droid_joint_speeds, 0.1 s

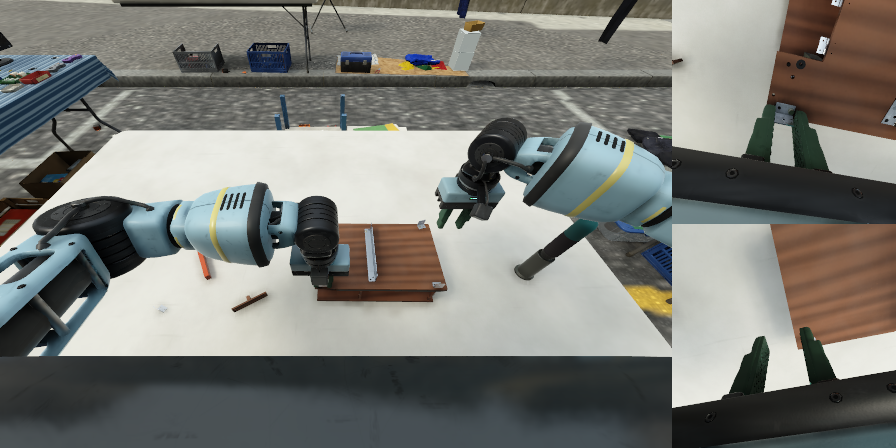R joints 97 48 -83 98 -99 89 50, 507 -269 172, 1 -1 -100, 1 100 -1, 34. L joints 90 20 -92 106 71 -87 -93, 390 30 102, 0 0 -100, -1 -100 0, 19. Torso joints 462. Base. Camera 154 0 613, 62 0 -78, 0 -100 0

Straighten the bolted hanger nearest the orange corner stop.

[0.00, 0.00, 0.00, 0.00, 0.00, 0.00, 0.00, 0.70, 0.00, 0.00, 0.00, 0.00, 0.00, 0.00, 0.00, 0.70, 0.000, 0.000, 0.000, 0.00]
